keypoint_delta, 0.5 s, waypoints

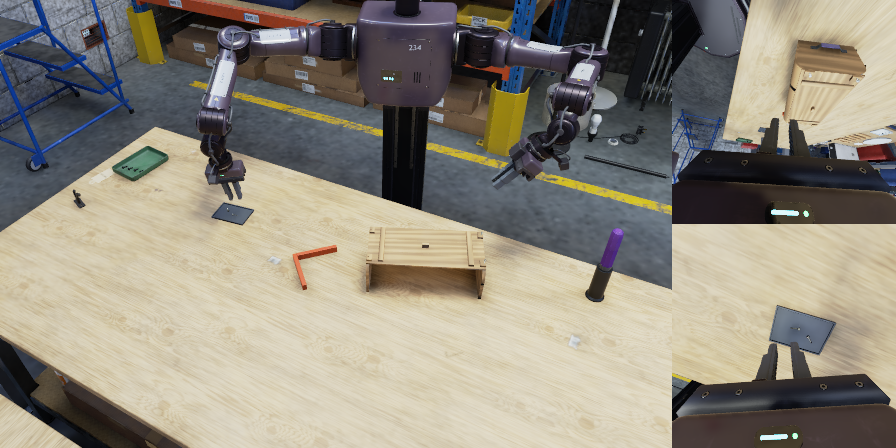R -360 1104 1427, 13 99 9, -99 13 4, 18. L 387 930 1225, -64 76 5, -10 -1 -100, 14. Base. Camera 1189, -3 65 76, 100 4 0

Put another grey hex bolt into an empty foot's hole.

R482552526462509491474499465 L500500500 B500500500
